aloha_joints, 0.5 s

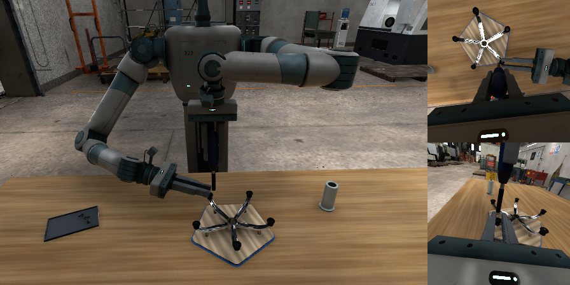R joints 24 36 -45 108 -80 39 -60, 530 4 78, 17 96 -23, 98 -17 0, 15. L joints 90 21 -86 109 -88 94 -92, 532 27 209, 0 0 -100, 0 -100 0, 31. Torso joints 683. Camera 1173 22 586, -89 1 -46, 2 100 -1
[1.579, 0.366, -1.496, 1.897, -1.544, 1.642, -1.609, 0.24, 0.416, 0.632, -0.784, 1.880, -1.396, 0.683, -1.039, 0.12, 0.683]

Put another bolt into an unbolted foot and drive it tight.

[1.562, 0.335, -1.508, 1.876, -1.567, 1.630, -1.600, 0.12, 0.420, 0.634, -0.794, 1.876, -1.413, 0.686, -1.025, 0.12, 0.682]
